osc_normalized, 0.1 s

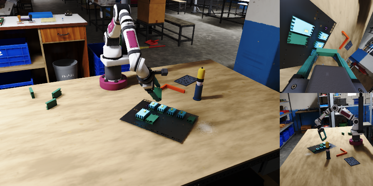R 401 89 126, -31 58 -76, -72 38 58, 64. Camera 1222 -380 621, -80 37 -47, 41 91 2

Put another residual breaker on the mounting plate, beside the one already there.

[0.078, 0.083, 0.005, 0.093, -0.126, -0.068, -0.36]
